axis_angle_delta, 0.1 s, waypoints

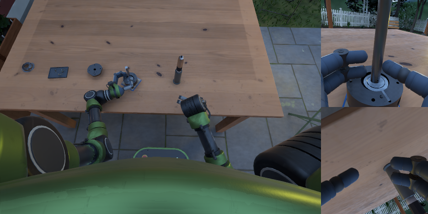R 413 -128 72, 53 23 -82, 16 92 36, 40, tips 0 -29 129, 12 28 130, -12 28 131. L 567 199 76, 84 -53 6, -53 -85 1, 19, tips 0 19 130, 12 -17 131, -12 -17 131. Base. Camera 88 2 825, 36 1 -93, 3 -100 0

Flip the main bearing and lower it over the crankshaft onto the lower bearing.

right position: 0.0 -0.1 0.0; gripper: 3.9; thumb: 0.0 0.0 0.0; index: 0.0 -0.1 0.0; middle: 0.0 -0.1 0.0
left position: 0.0 0.0 0.1; rotation: 0.02 -0.11 0.99 1.0; gripper: 2.6; thumb: 0.0 0.3 0.0; index: 0.0 -0.4 0.0; middle: 0.0 -0.4 0.0
base: 0.0 0.1 0.0
